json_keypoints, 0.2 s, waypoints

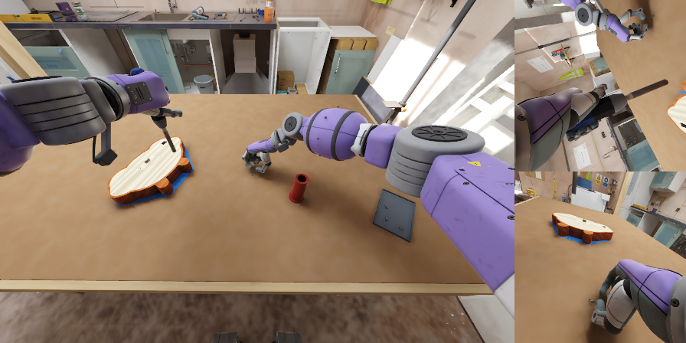R 590 10 772, -25 15 -96, 53 84 0, 3, tips 18 34 106, 18 60 108, 7 43 75, -10 41 66. L 582 262 1052, 77 54 -33, -56 83 4, 0, tips 64 -97 79, 21 -40 84, 5 -35 74, -11 -33 67. Base. Head 0 50. Camera 179 0 1254, 64 0 -77, 0 -100 0
{"right": {"points": [620.1, -8.1, 887.1, 584.1, 0.8, 772.4, 596.3, 20.1, 772.3], "thumb": [17.6, 33.8, 106.0], "index": [18.5, 60.1, 107.7], "middle": [6.6, 43.2, 74.6], "ring": [-9.7, 40.6, 66.3]}, "left": {"points": [489.6, 196.9, 1091.9, 576.7, 270.0, 1052.2, 587.9, 253.4, 1051.4], "thumb": [63.5, -97.0, 78.9], "index": [21.4, -40.1, 84.3], "middle": [5.0, -34.8, 73.9], "ring": [-10.9, -33.2, 66.7]}, "base": [0.0, 0.0, 0.000], "head": [0.000, 0.871]}

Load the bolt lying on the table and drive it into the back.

{"right": {"points": [613.7, -4.8, 879.1, 577.9, 5.0, 764.4, 590.7, 24.1, 764.3], "thumb": [17.6, 34.0, 105.7], "index": [18.4, 60.3, 107.8], "middle": [6.6, 43.2, 74.7]}, "left": {"points": [489.4, 196.4, 1093.2, 576.2, 269.6, 1053.0, 587.7, 252.7, 1052.2], "thumb": [64.0, -96.2, 79.4], "index": [22.0, -40.4, 79.3], "middle": [4.7, -36.3, 68.6], "ring": [-11.3, -35.1, 64.0]}, "base": [0.0, -0.2, 0.000]}
